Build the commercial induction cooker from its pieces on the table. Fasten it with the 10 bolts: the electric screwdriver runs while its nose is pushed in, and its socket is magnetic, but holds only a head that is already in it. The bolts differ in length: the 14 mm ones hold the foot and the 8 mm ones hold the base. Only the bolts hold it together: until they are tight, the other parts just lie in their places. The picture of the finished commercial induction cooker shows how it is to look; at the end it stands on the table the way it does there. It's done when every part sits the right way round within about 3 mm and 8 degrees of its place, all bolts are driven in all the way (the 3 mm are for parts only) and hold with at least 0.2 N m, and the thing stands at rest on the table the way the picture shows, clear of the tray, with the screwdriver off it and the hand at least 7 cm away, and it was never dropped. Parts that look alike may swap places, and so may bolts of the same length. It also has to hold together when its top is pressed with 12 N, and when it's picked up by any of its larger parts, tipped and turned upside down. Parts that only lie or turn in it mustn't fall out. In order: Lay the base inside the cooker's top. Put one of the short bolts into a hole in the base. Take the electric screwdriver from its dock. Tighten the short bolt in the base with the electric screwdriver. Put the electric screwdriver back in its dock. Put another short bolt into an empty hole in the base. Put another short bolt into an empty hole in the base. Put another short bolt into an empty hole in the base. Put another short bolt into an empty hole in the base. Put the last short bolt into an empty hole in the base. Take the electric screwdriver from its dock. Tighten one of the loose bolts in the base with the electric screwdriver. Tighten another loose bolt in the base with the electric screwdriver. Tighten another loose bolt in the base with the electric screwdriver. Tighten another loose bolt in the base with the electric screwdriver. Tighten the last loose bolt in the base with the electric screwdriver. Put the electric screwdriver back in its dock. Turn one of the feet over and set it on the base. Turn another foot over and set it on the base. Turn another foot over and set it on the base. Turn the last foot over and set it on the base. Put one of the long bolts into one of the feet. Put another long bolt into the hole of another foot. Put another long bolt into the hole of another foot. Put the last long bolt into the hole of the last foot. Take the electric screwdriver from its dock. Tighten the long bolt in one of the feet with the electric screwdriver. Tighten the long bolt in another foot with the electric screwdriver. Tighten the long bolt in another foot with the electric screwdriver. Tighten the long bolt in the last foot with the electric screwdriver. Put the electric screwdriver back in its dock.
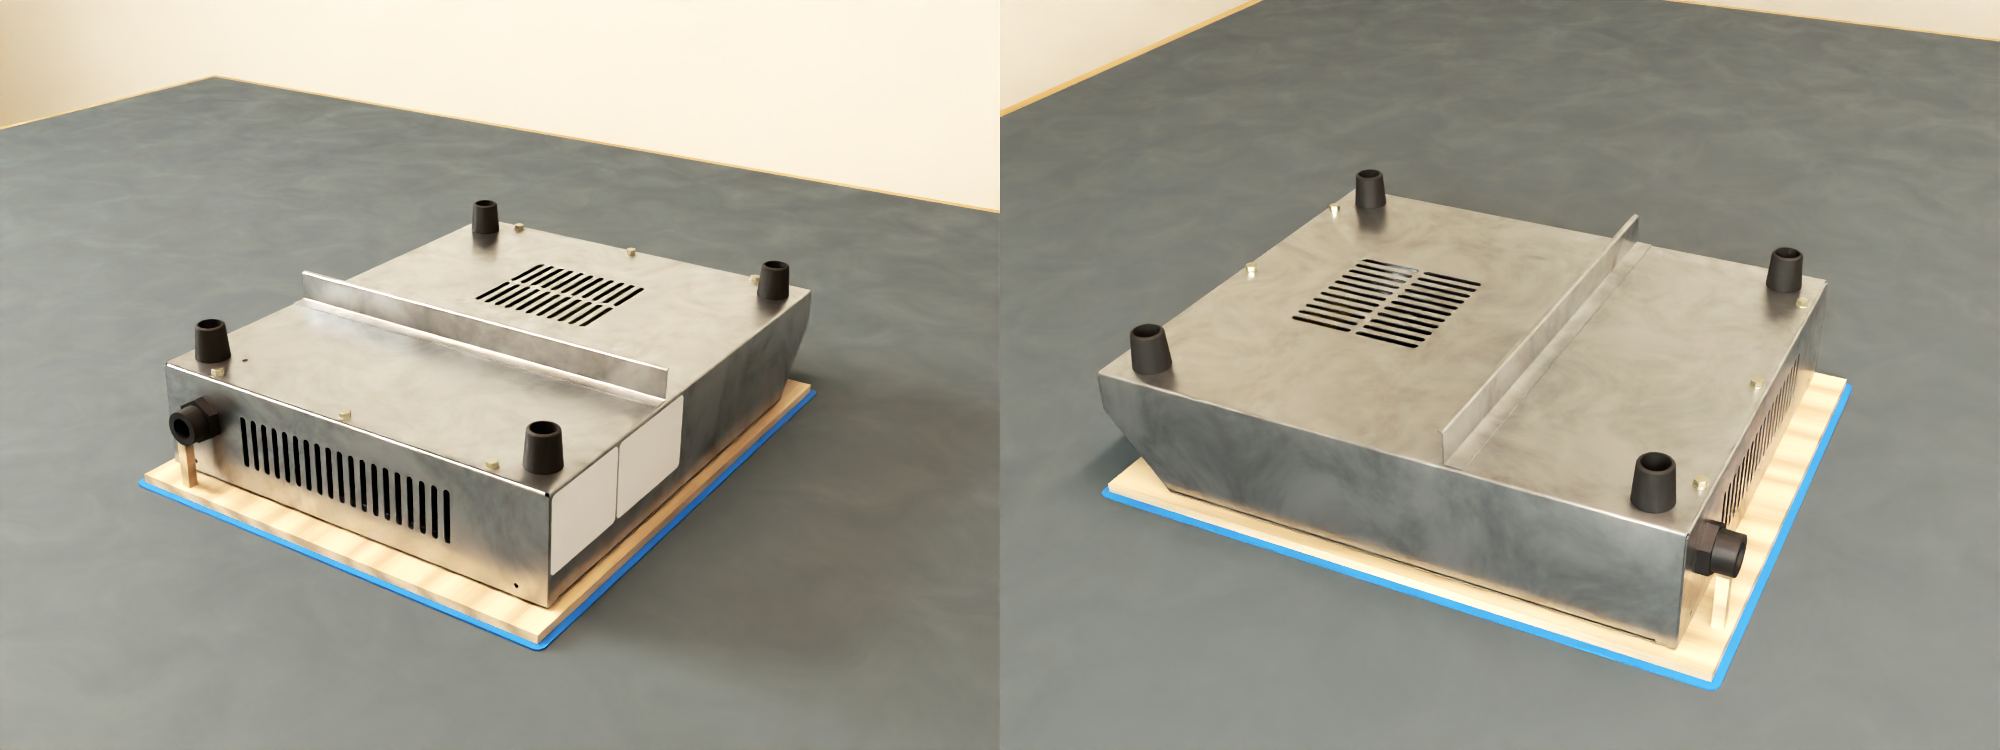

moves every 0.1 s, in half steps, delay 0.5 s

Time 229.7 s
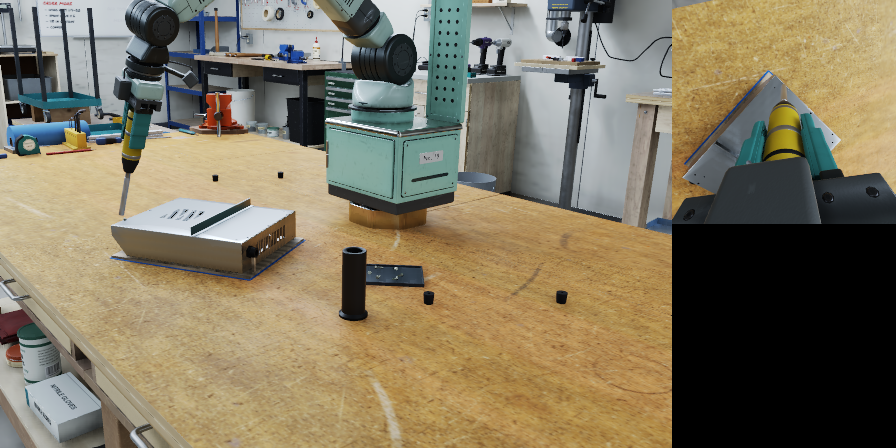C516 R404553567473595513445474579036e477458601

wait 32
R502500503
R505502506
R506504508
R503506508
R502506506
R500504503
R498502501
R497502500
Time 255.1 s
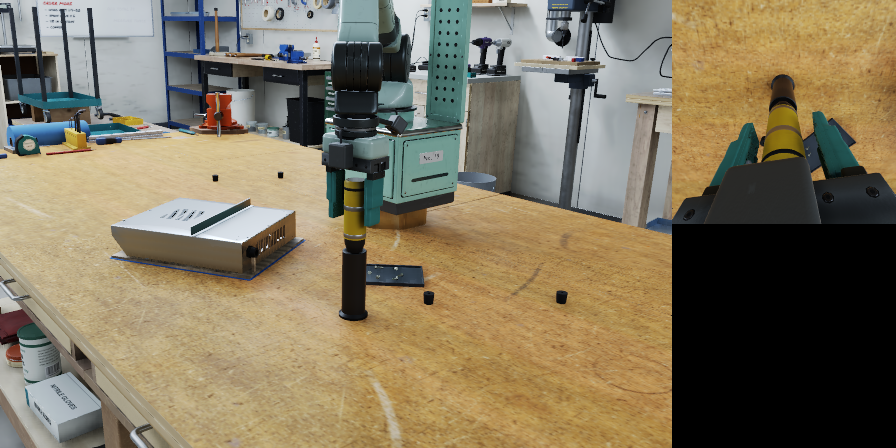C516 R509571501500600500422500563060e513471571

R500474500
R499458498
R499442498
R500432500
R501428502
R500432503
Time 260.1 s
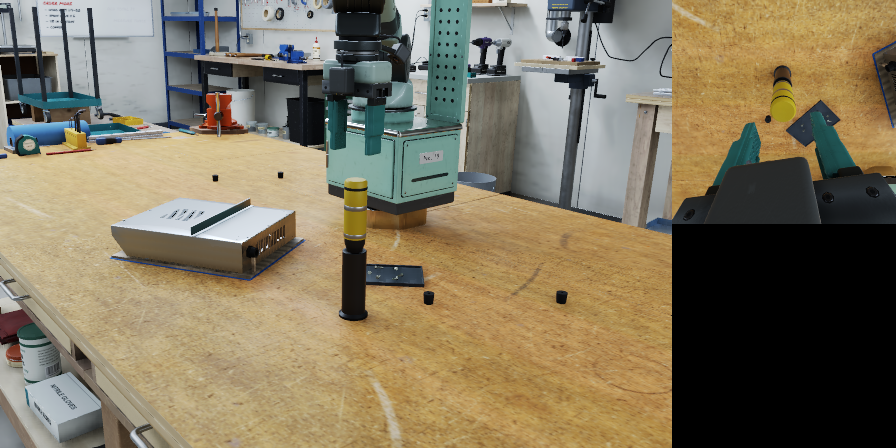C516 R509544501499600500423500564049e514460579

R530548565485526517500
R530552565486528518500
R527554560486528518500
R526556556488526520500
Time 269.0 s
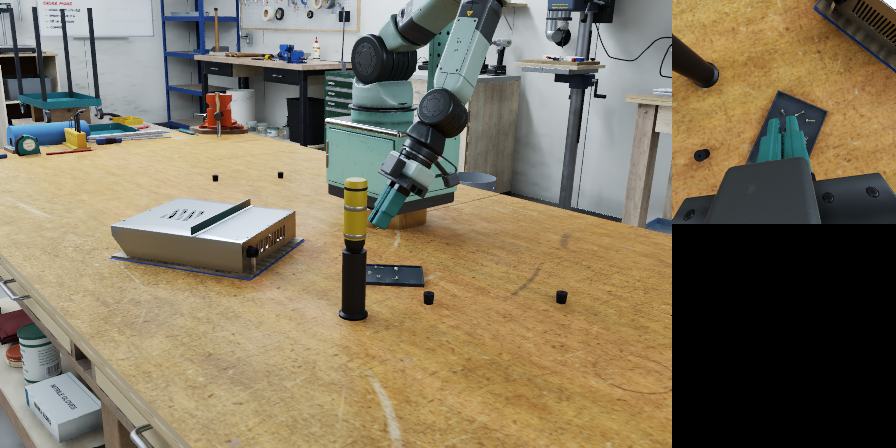C516 R519584542451585482449489585006e572464587

R454488513518450496500
R454492519518450496500
R456496519516452495500
R456498519516454495500
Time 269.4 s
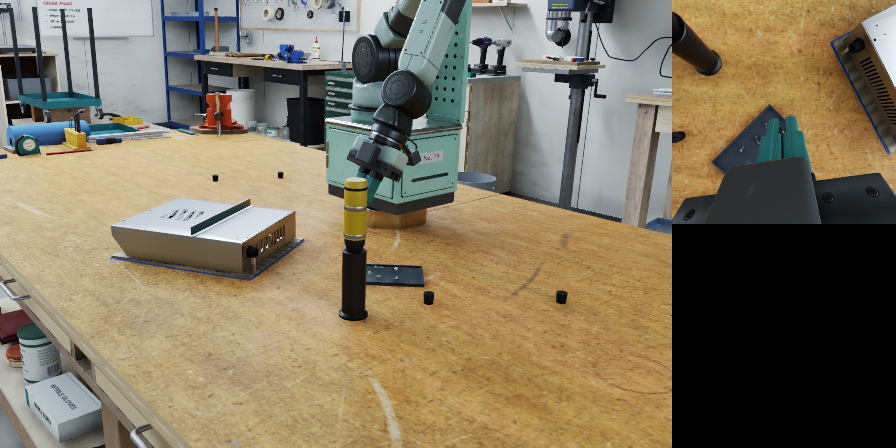C516 R508579543461589477421481559006e558456587

R459498519516456495500
R460500521515458496500
R463502524515458496500
R465504527515456496500
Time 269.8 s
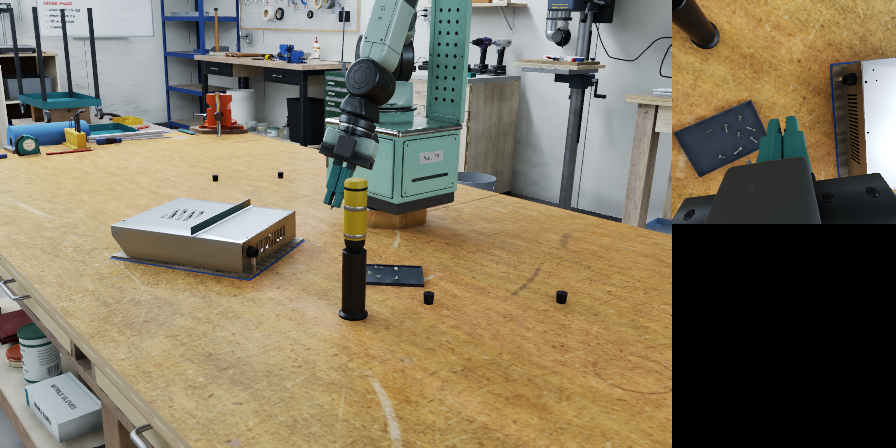C516 R499577545472593477405478524006e537449587

R463504527516454495500
R464508528516454495500
R463512534516454495500
R463516537516454498500
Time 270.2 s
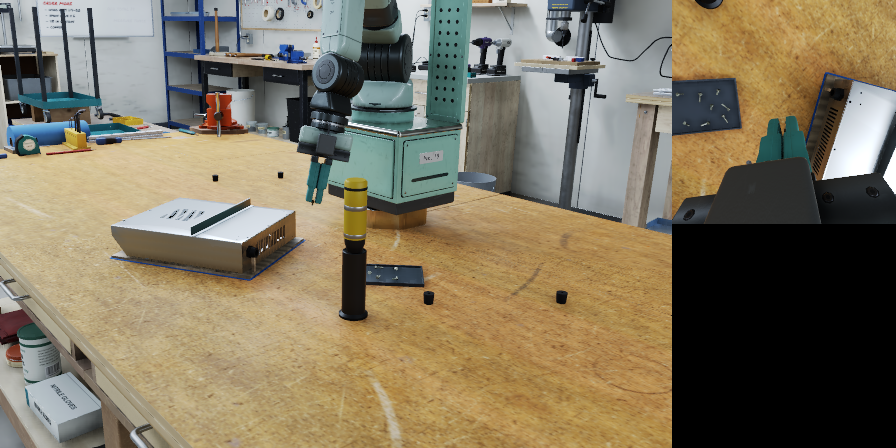C516 R490577549482596481403480490006e507446594

R461520538516452498500
R464526538516454498500
R468534537515460496500
R475540532513468497500
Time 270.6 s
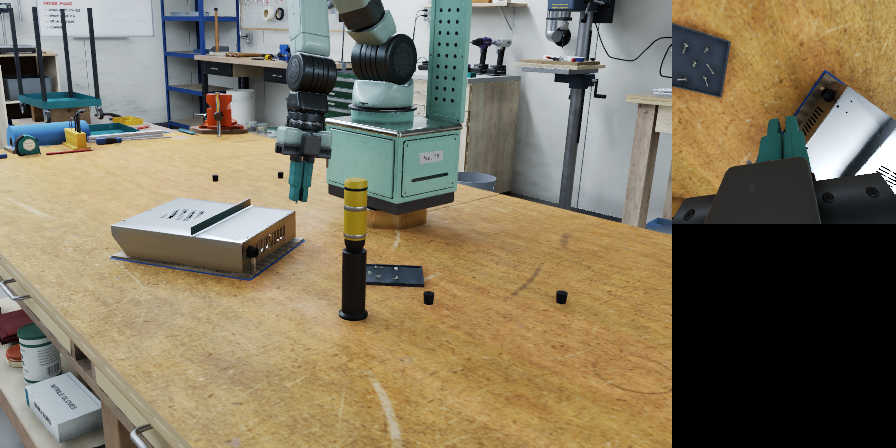C516 R483578555491599487411486458006e486449603

R483538524509480498500
R490532513503490500500
R494522505
R498510501500498500500
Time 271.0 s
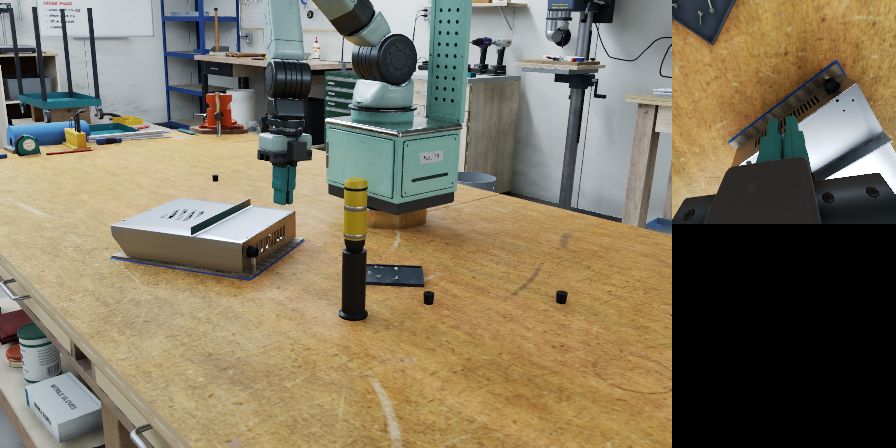C516 R475581563496600496429494430006e473455610

hold
hold
R500500500
hold
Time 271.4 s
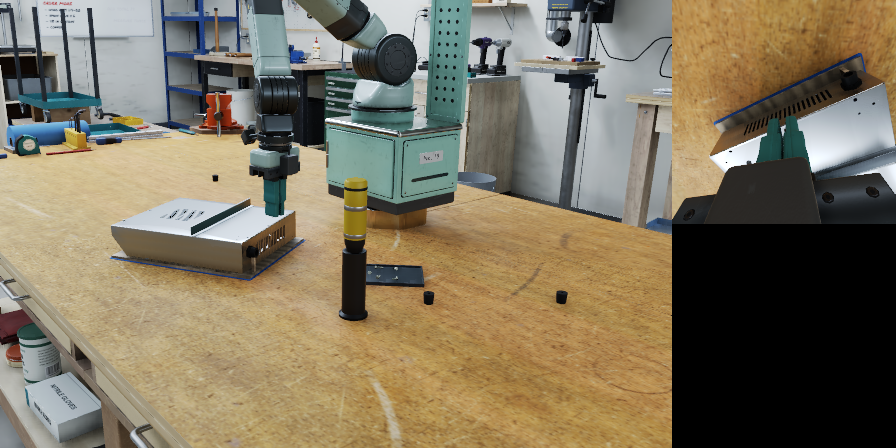C516 R471590568497600502442500419006e467462609

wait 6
R497502502
R494504505
R492506506
R492508506
R494508505
R496506501
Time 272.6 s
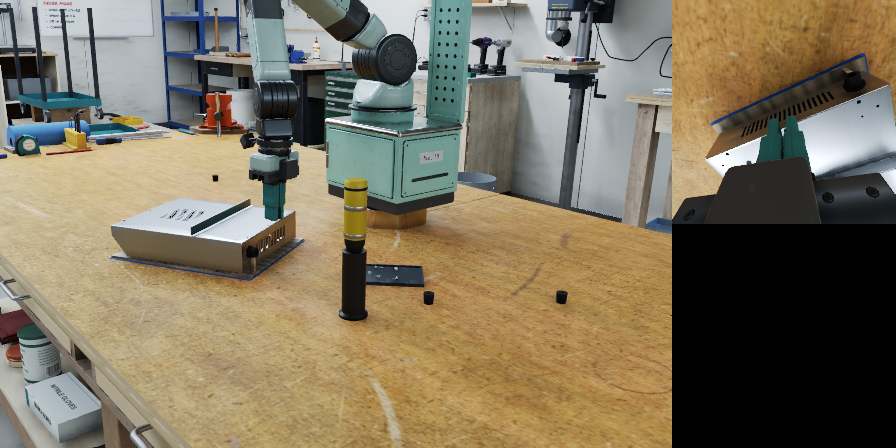C516 R471590568497600502442500418006e467462609

R499506498
R500506500
R501504502
R503502500
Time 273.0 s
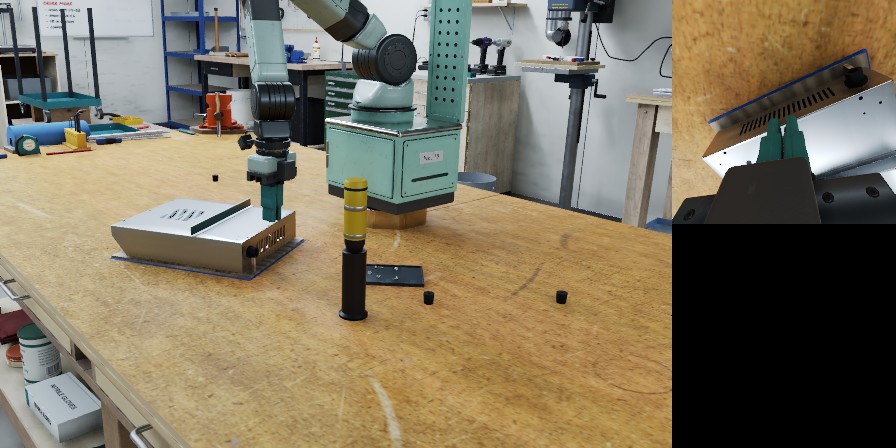C516 R470591569497600502442500418006e466463609

R503502498
R502504499
hold
hold
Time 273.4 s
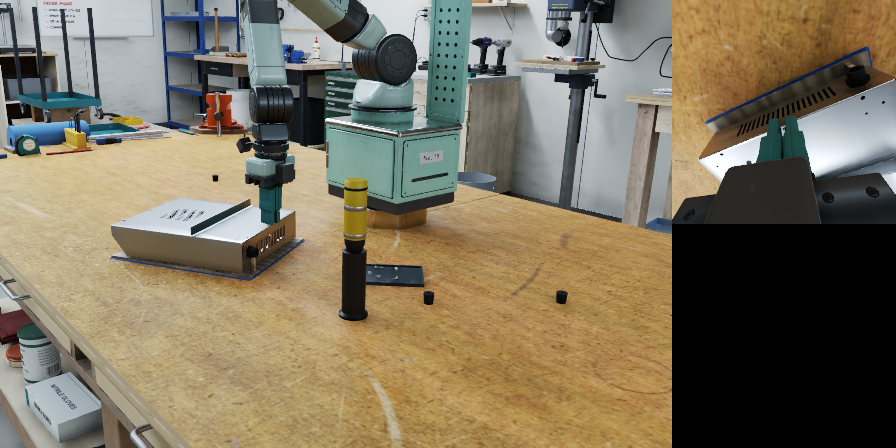C516 R469593569497600502442500418006e465464609

R500502500
hold
R500504500
R500500500
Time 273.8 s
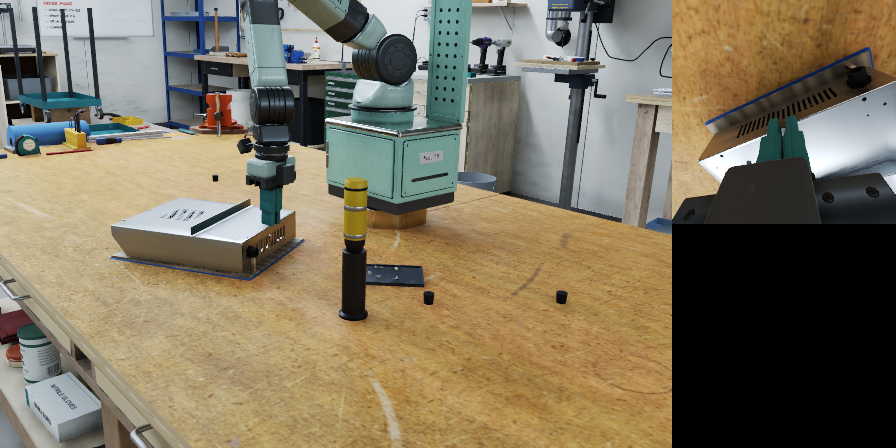C516 R469593569497600502442500418006e466464608

hold
hold
hold
hold
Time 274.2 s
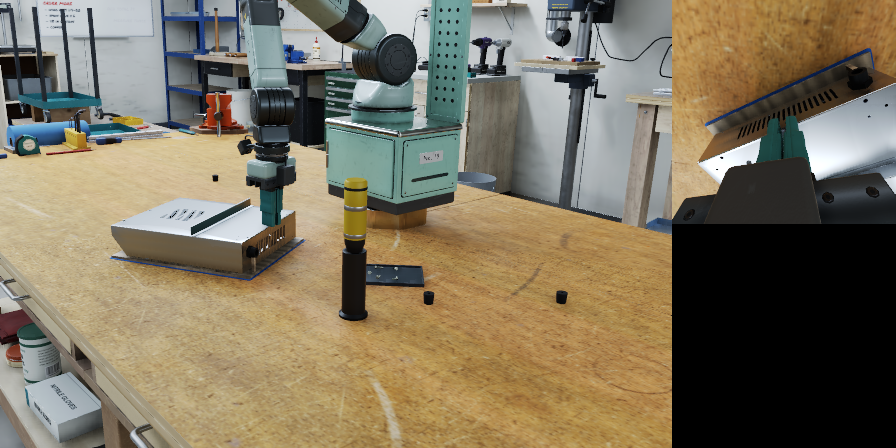C516 R469594569497600502442500418006e466464608

hold
hold
R500500500500500500514
R500500500500500500506
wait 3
R500496500
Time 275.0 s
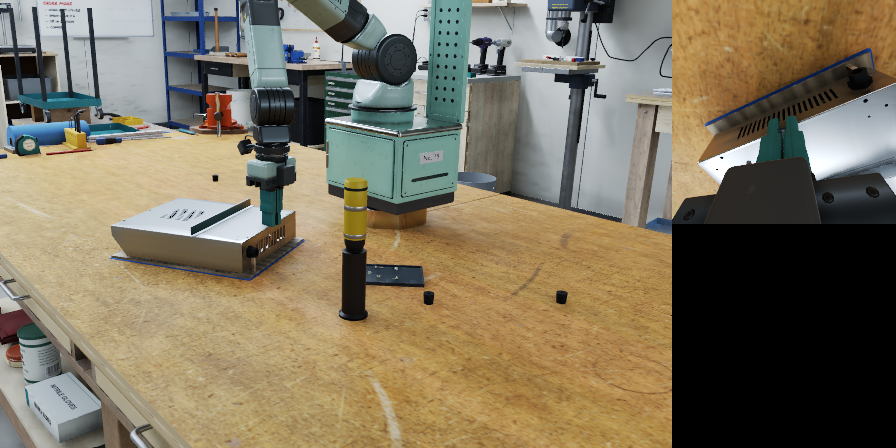C516 R469594569497600502442500418006e466464608

R498494501
R498488501
R500484500
R500488500
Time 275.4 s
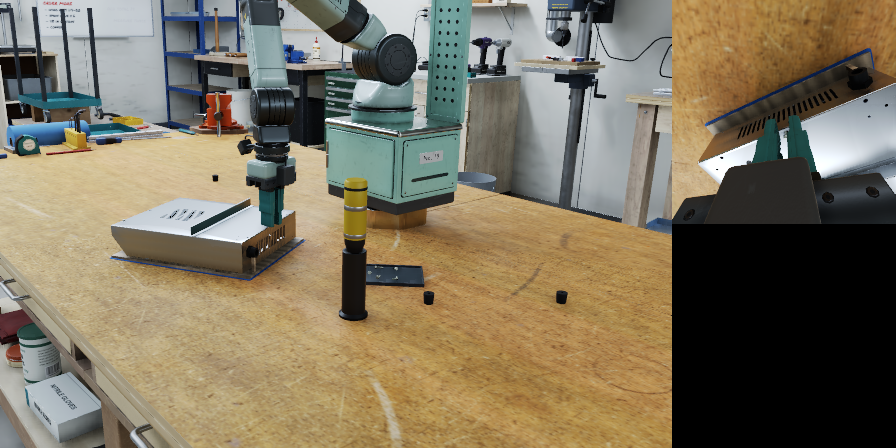C516 R469594569497600502442500418012e466464608

hold
hold
hold
hold
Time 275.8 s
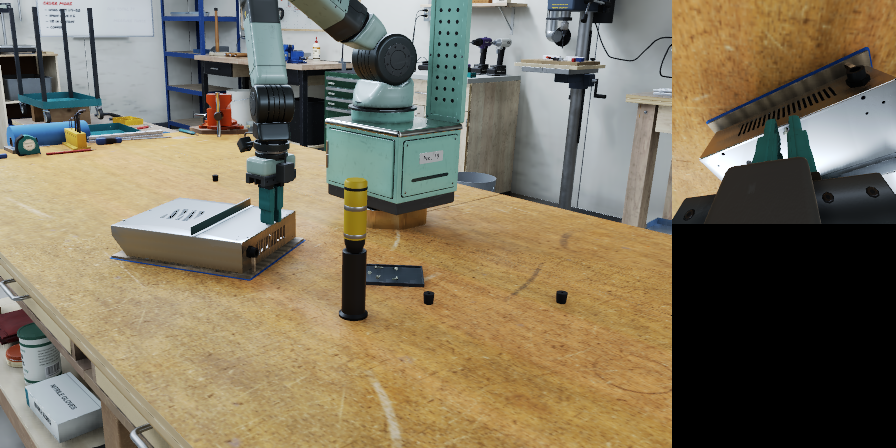C516 R469592569497600502442500418012e466463609

hold
hold
hold
hold
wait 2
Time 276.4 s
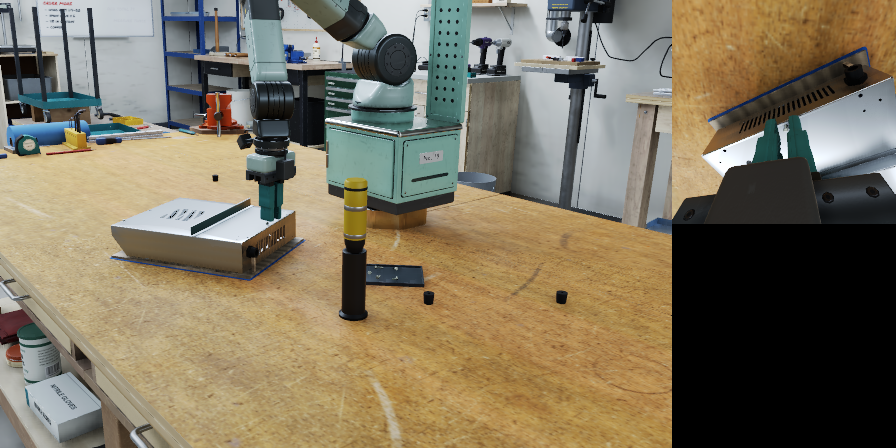C516 R469591569497600502442500418012e466462610

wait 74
R502496499500500500503
R505488496500498497500
R511482491501492494500
R522480486501482489495
R532480480504472482500
R542482475505464474500
R546486471505458468500
R548492470505456468500
R548496470505456468500
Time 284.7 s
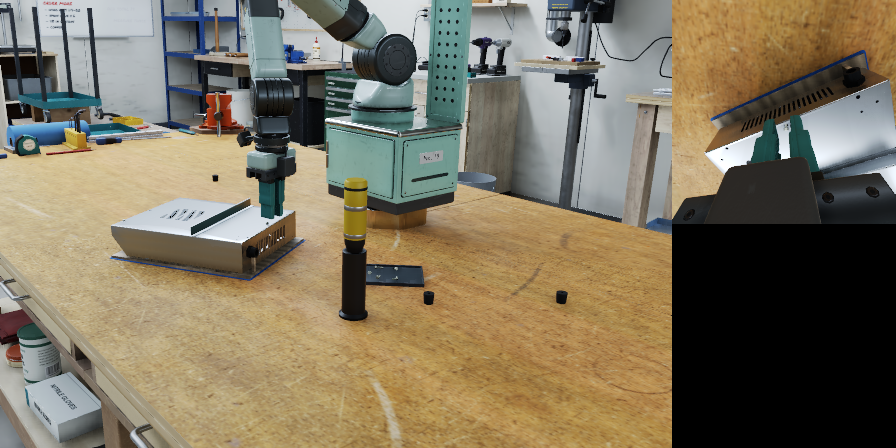C516 R470589568499600502444501417015e465462611

R548498470505454468500
R548500470505454468500
R548504470505454468500
R548508470505456468500
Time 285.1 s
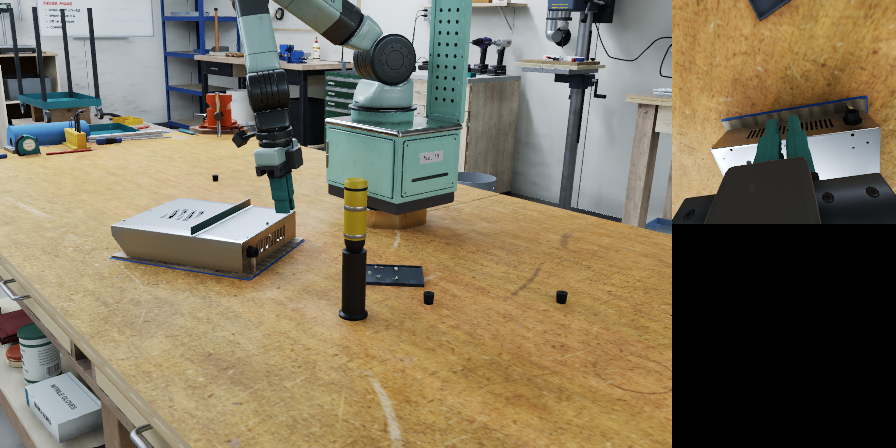C516 R478585563515599507467512406010e458468615

R547510473505456468500
R549510475505456468500
R549514472505456468500
R548518470505456468500
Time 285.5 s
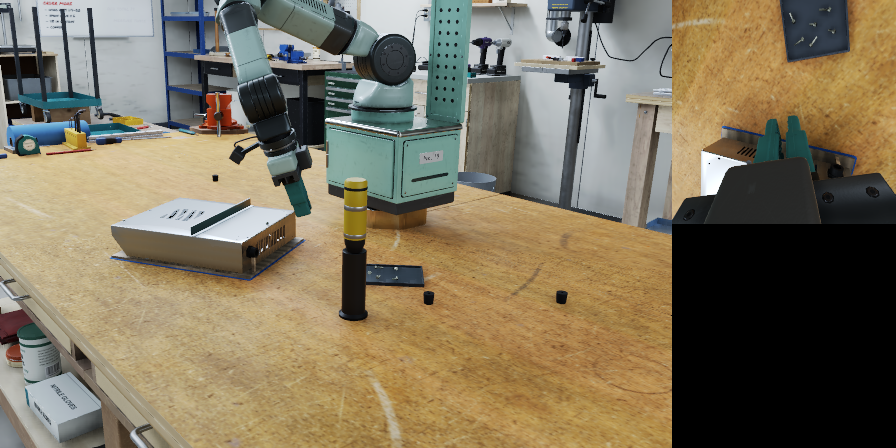C516 R488584557533593519502519402010e453482611

R548524470505454468500
R548530470505456471500
R548536470505460474500
R543542474504466476500
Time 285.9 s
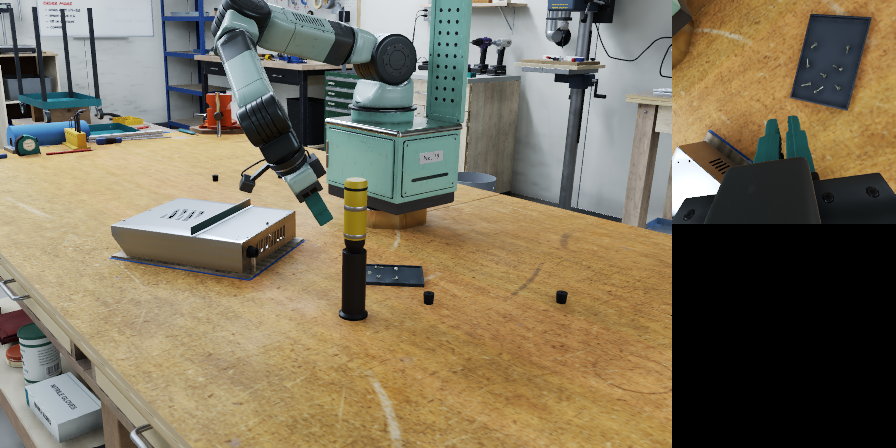C516 R498586551545582535538518409010e453498600

R535548483502474480500
R521548491501484489500
R509540495501492494500
R503526498
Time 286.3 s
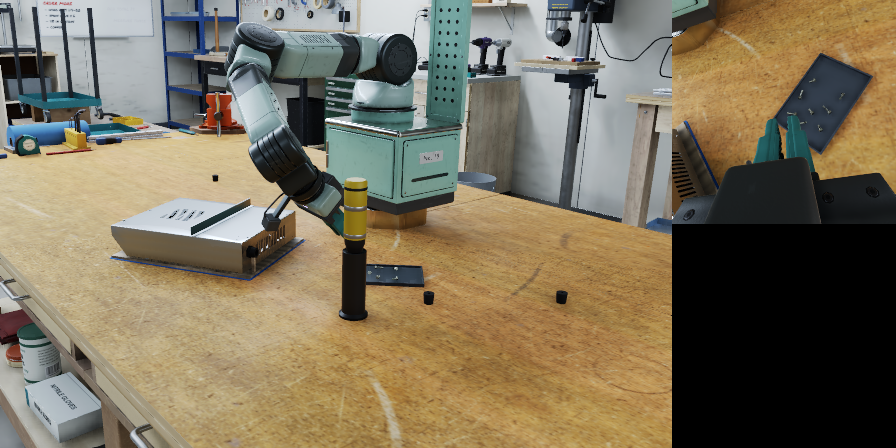C516 R508591545548570553568509427010e462514586

R499514498
hold
hold
hold
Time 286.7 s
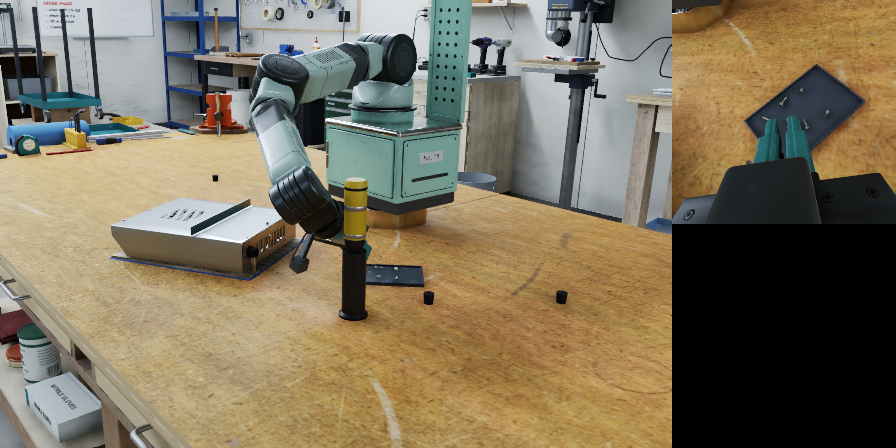C516 R515600541546562564581500441010e475528576

hold
hold
hold
hold
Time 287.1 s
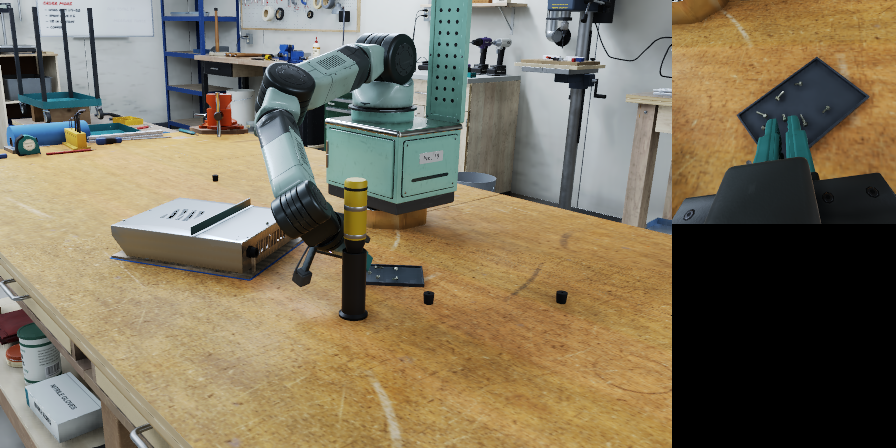C516 R515603541546561564582500442010e477530575

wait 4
R500502500
R500506497
R500512497e506516498
R499516498
R499516498
R500510500
R500508500
hold
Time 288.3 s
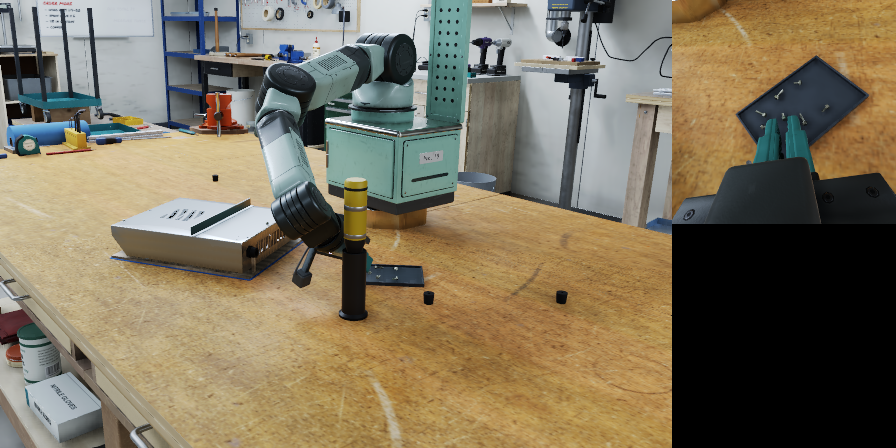C516 R515604541546561564582500442010e477531575

hold
R500500500500500500490
hold
hold
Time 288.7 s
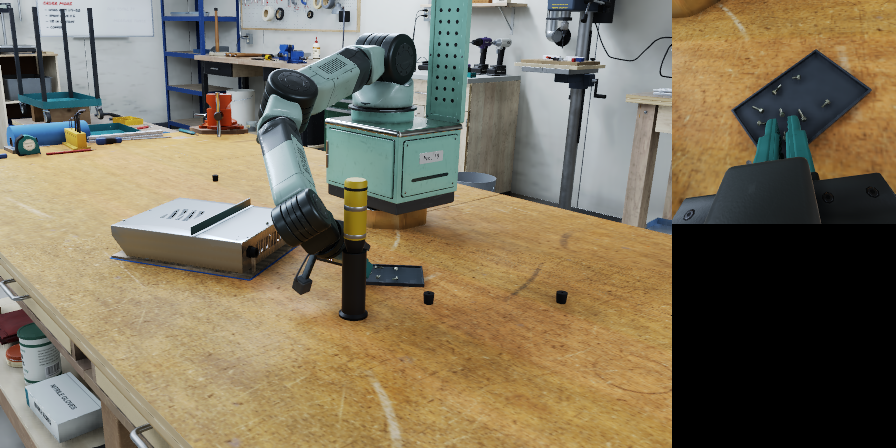C516 R515607540546561564582500442010e478534575

hold
hold
hold
hold
hold
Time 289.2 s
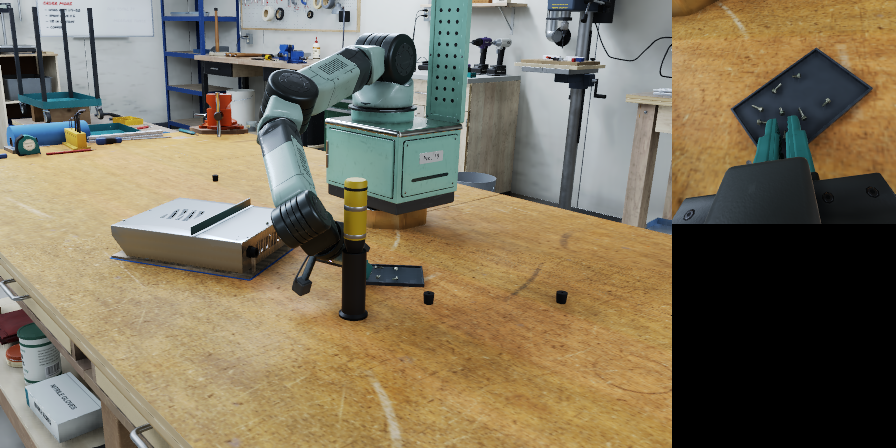C516 R515607540546561564582500442006e478534574

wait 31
R500496500
R500490500
R497474500
R494458499
R481442502495508504500
R467432506491520507500
R452436507487532513500
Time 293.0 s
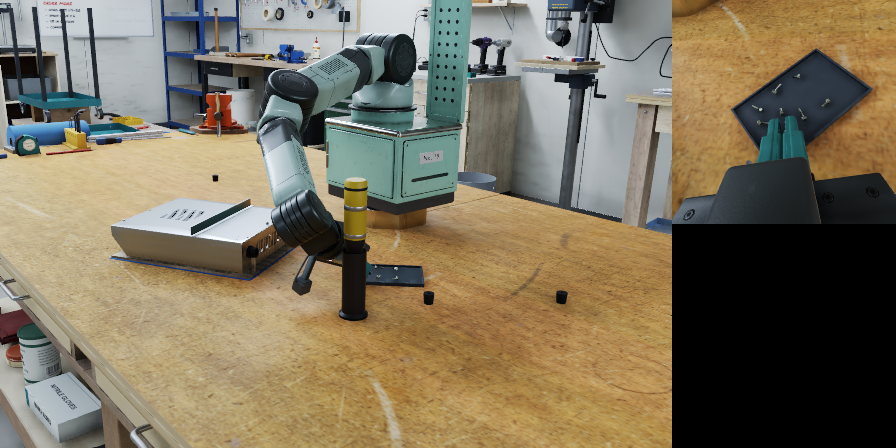C516 R515607540546561564582500442005e478534574

R446448509484540515500e419434576
R442462510484544518500
R440472511485544519500
R442480510486544521500
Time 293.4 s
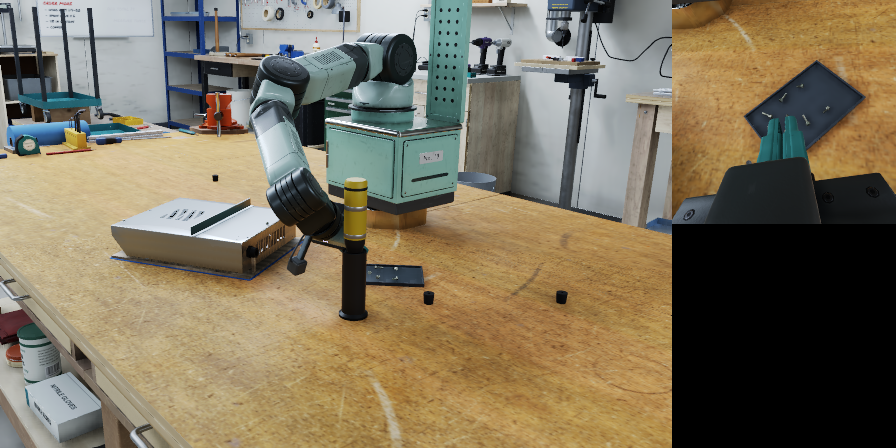C516 R513597541547564561579500439005e474527576

R439484510487546523500
R439488510488546524500
R439490510491546525500
R441492508494546525500
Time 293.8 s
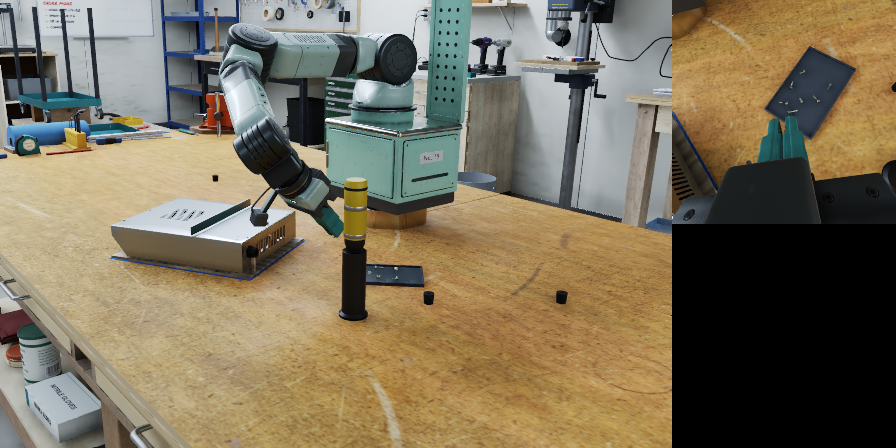C516 R502587543553575539559500420005e457513591

R441496508495544526500
R439500510498544527500
R439502510501546527500e510446523
R443506509501544524500
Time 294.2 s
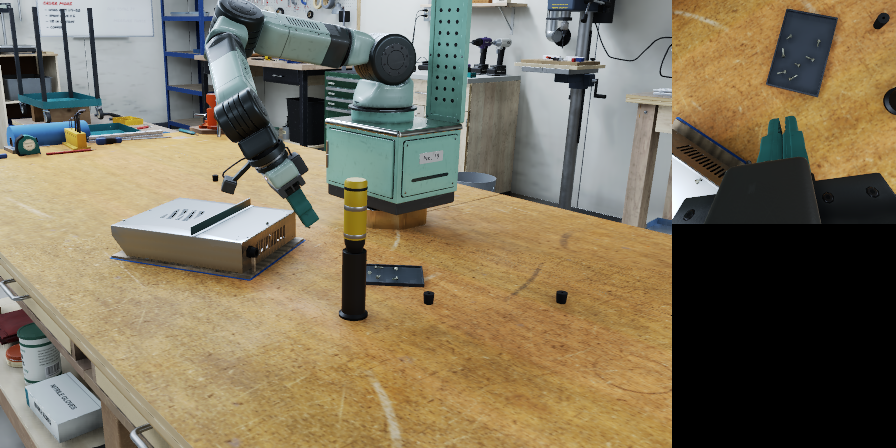C516 R489584545548586515530500405005e449500606

R446510509503540523500
R453516509503534520500
R461518505505526516500
R472520504503516510500
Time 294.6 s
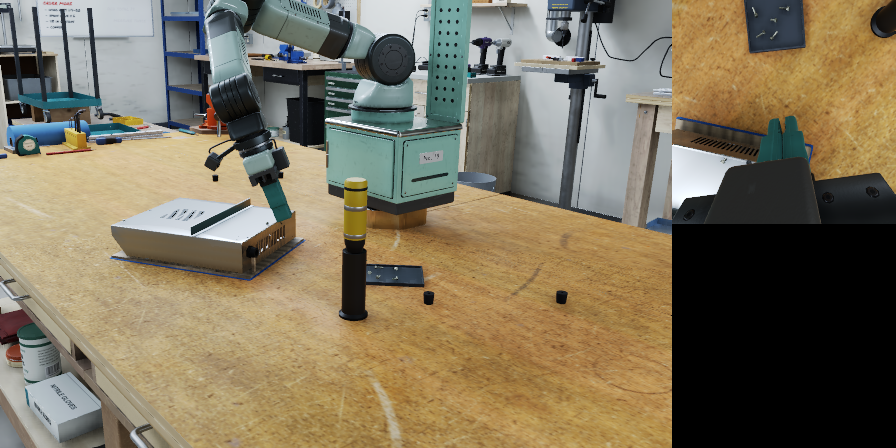C516 R475584547531595498493501400005e449484616

R484518502502508506500
R496512501
hold
hold
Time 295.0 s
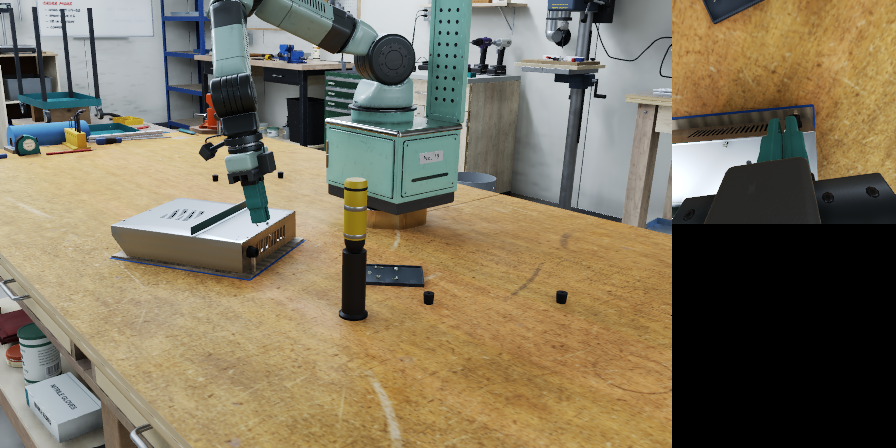C516 R466586548518598494471500404005e452479616

hold
hold
hold
hold
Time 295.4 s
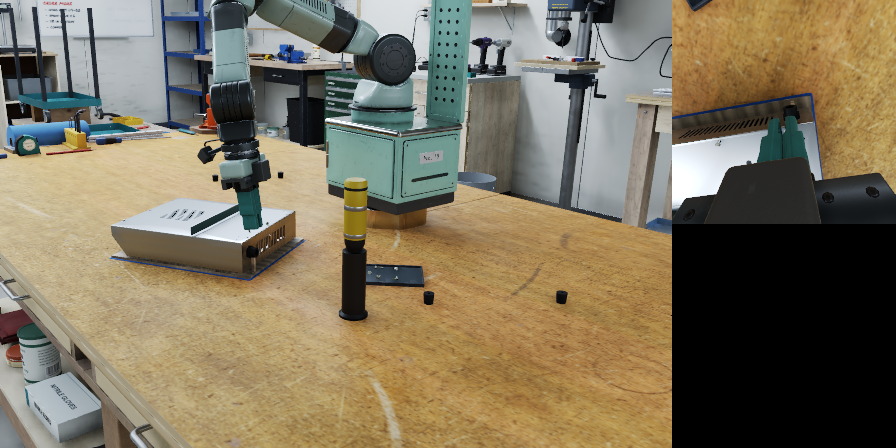C516 R463590549514599495466500406005e453478614

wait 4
R497502500
R496504501
R494508502
R494508502
R496508501
R500508500
R502506499
R502504499
R502504499
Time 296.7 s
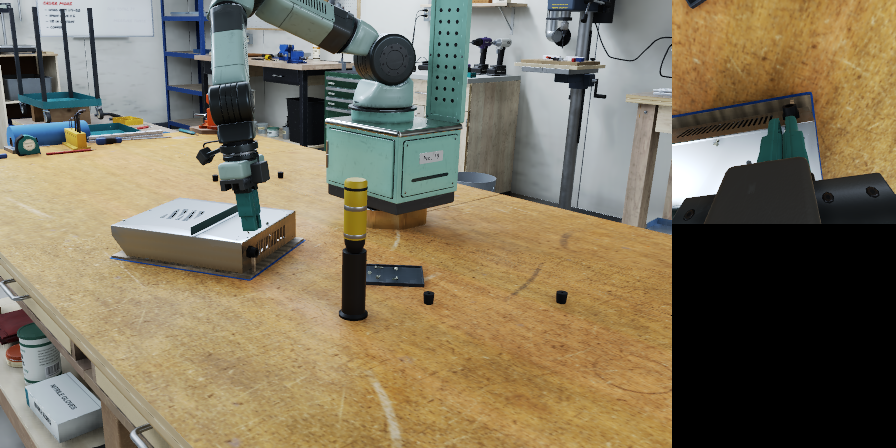C516 R463590549514599495466500406005e452479614

R503504500
hold
R500502500
R500502500
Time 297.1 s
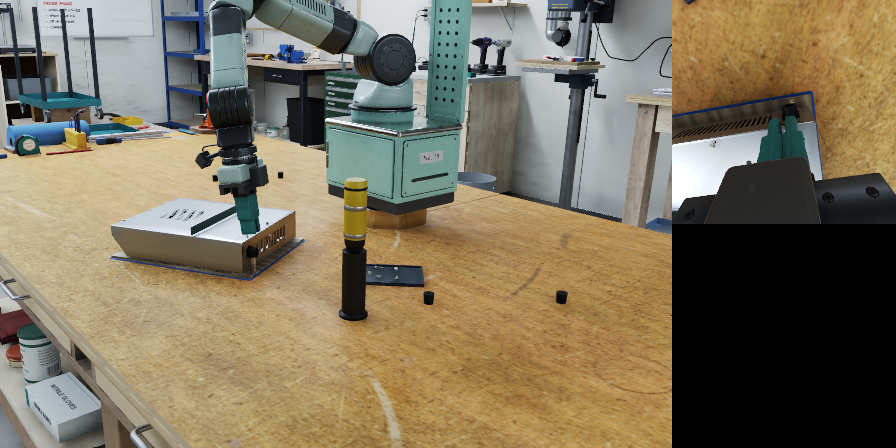C516 R462592549514599495466500406005e452480613

R500504500
R500504500
R500500500
hold
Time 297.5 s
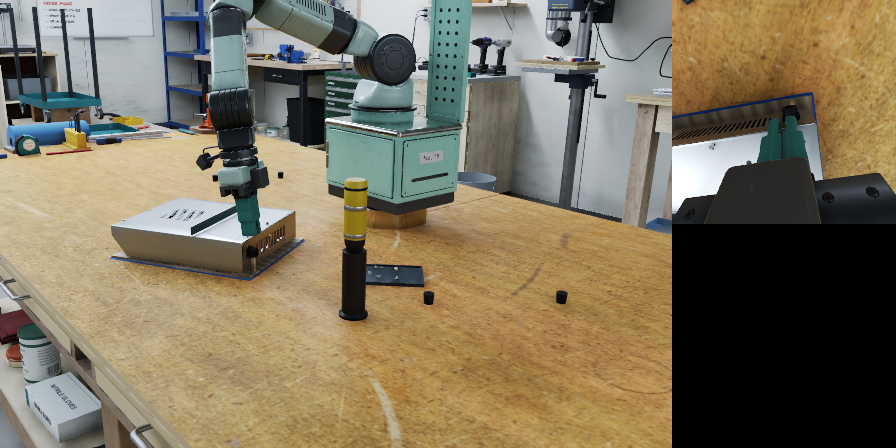C516 R462593549514599495466500406005e452481613

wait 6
R500500500500500500515
R500500500500500500507
hold
hold
R500498500
R500494500
R500490500
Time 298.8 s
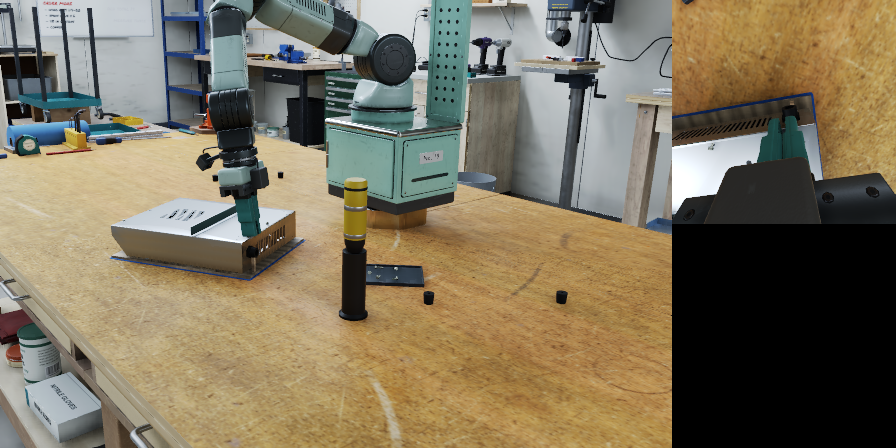C516 R462593549514599495466500406005e452481613

R500484500
R500484500
hold
hold
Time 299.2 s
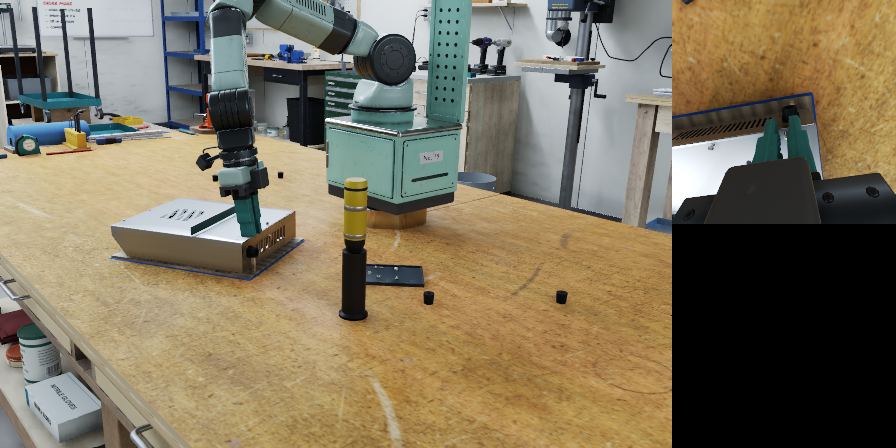C516 R462593549514599495466500406012e452481613

hold
hold
hold
hold
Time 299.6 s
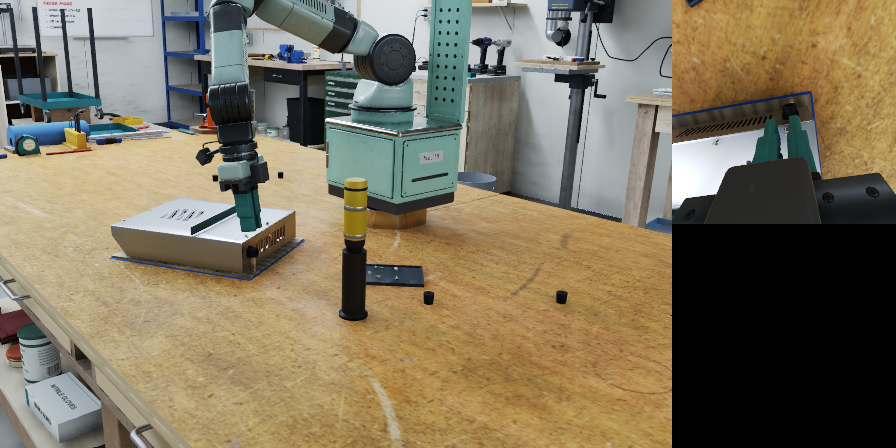C516 R462590549514599495466500406012e453479614

hold
hold
hold
hold
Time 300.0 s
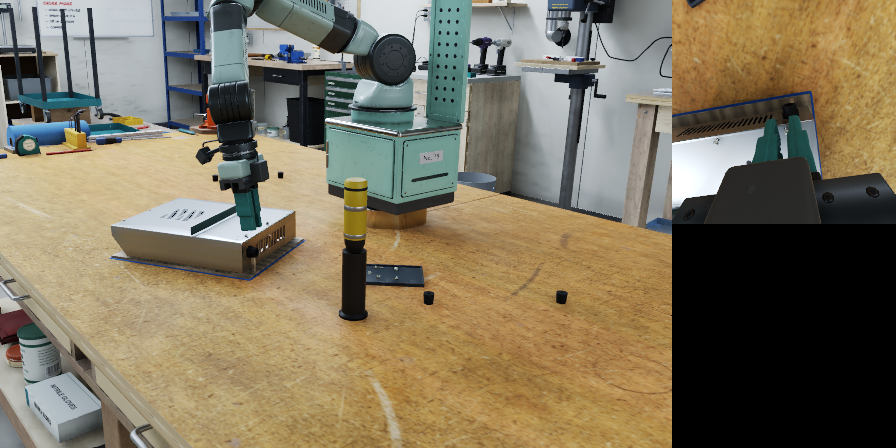C516 R462590549514599495466500406012e453479614

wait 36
R500498500500502500503
R502488499
R504478499501504502500
R514470499502514506495
R526468497505526509500
R536472494507538512500
R539478492508546514500
R544484491510550513500
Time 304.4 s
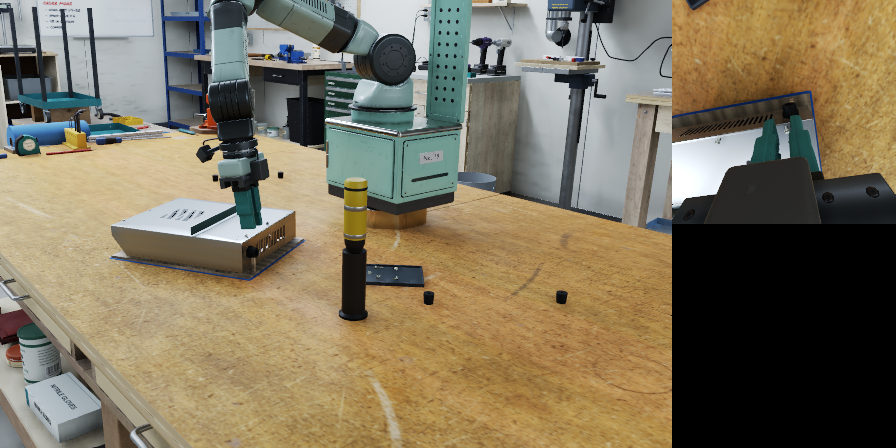C516 R463588549514599495465500406015e453478614

R544488491509552511500
R547492491508554507500
R544494491506556505500
R542498492507556502500
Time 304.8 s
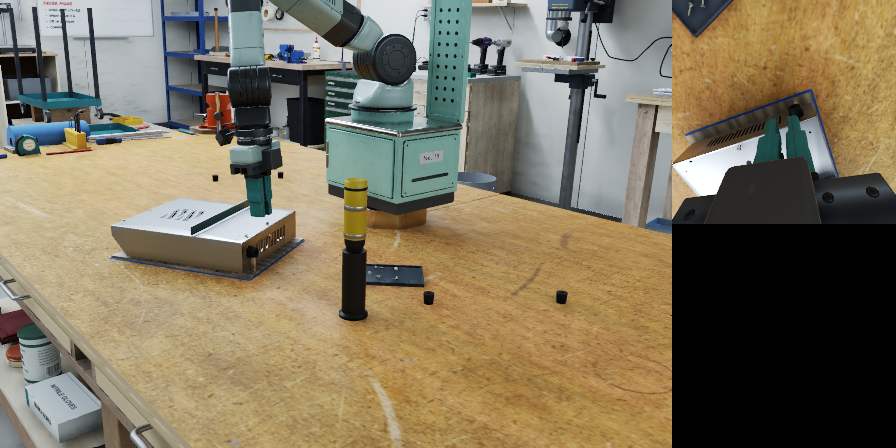C516 R468582548506600497446500416010e460469610

R542500492504554502500
R543504494503556500500e530496477
R545506496500556500500
R545508496497554500500
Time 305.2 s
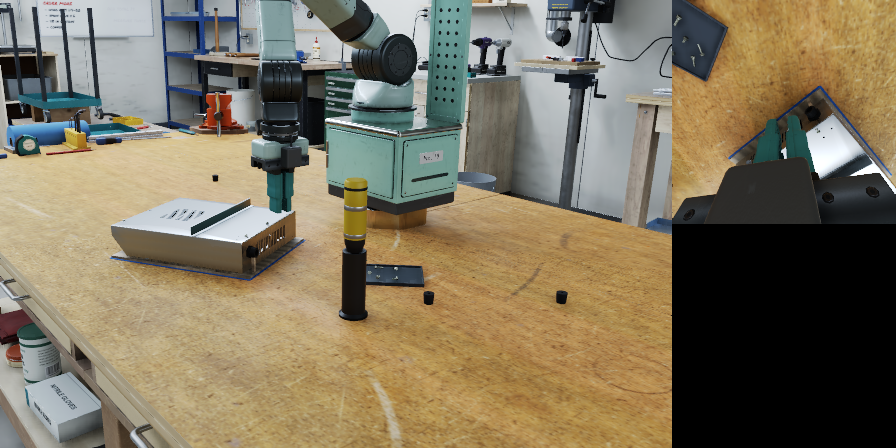C516 R477580546499600502419500442010e473462601

R543508494494554499500
R543510494493554501500
R542510492488552501500
R539510492487552503500
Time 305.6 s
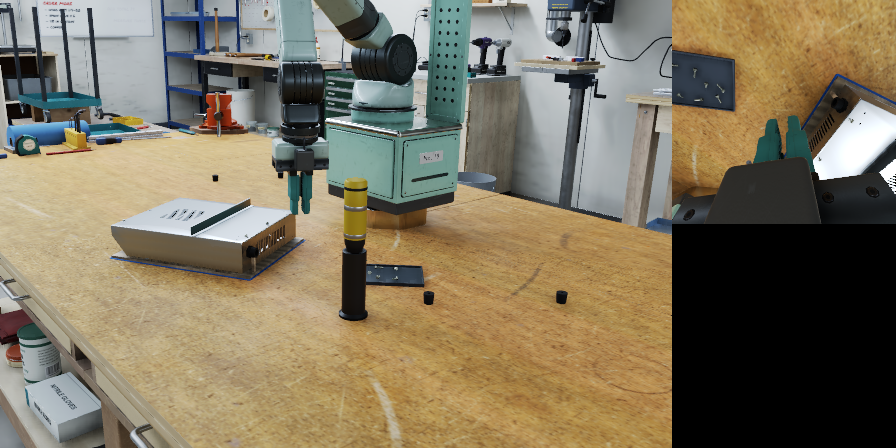C516 R486581545499600505402500479010e481460595

R539510492487552505500
R541512494485552507500
R539510495485548510500
R539514495484548512500
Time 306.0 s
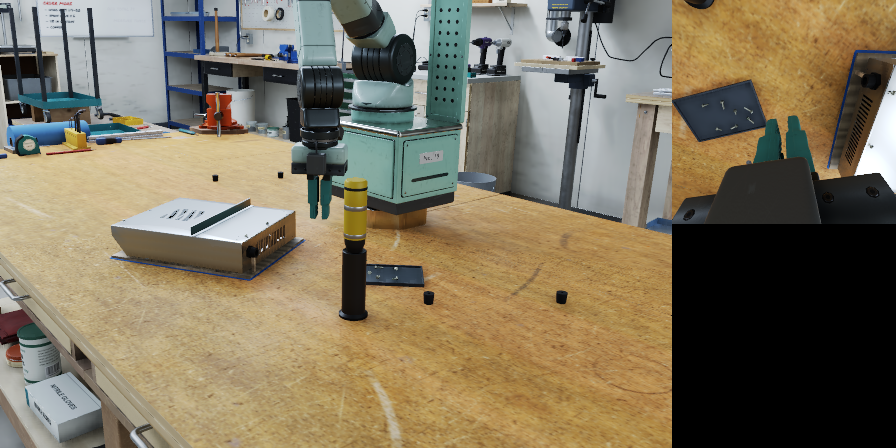C516 R496583544500600501402500518010e489458591

R538514493484548515500
R536516494482548516500
R538518493484546518500
R536518494484544522500
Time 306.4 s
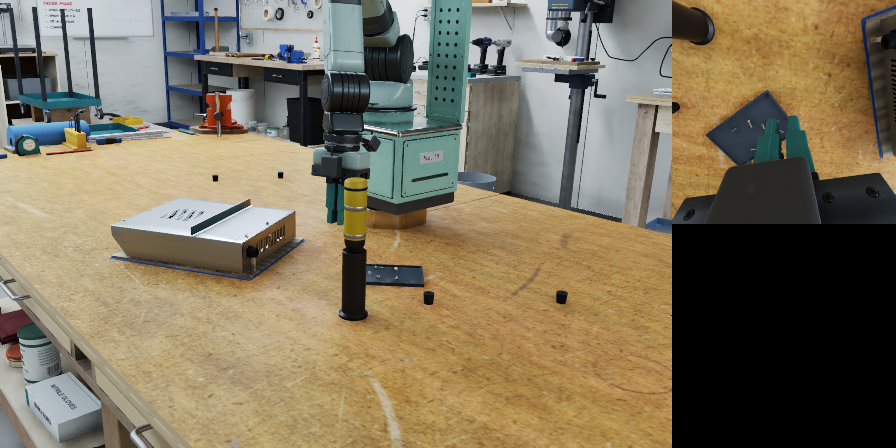C516 R504585542495599491415500553010e504455586

R538520493487544525500
R538522493488546527500
R541526494488546530500
R538528493492542532500
